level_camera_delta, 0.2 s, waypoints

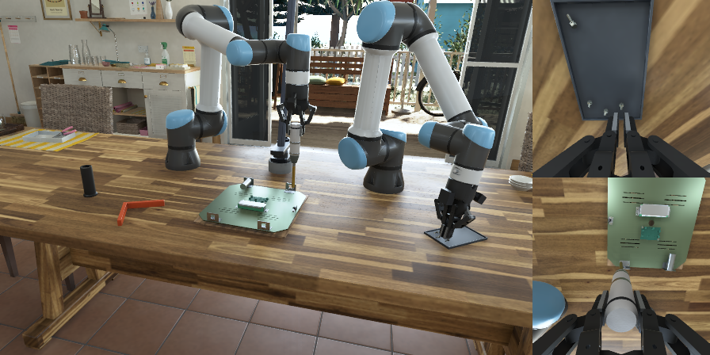R 101 327 1288, 0 100 0, -96 0 26, 35. L 515 536 977, -15 99 -6, 36 0 -93, 6. Camera 1338, 0 37 93, 100 -1 0

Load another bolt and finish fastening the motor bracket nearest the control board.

R500502499500500500488 L501504500499502505501
